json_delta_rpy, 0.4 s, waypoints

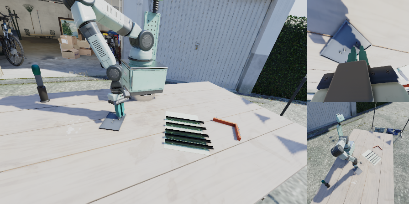R 238 -220 26, 14 7 -99, -43 90 0, 12. Camera 861 -373 451, -77 43 -47, 43 90 11

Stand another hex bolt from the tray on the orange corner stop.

{"arm": {"position": {"x": -0.8, "y": 0.0, "z": -6.8}}}
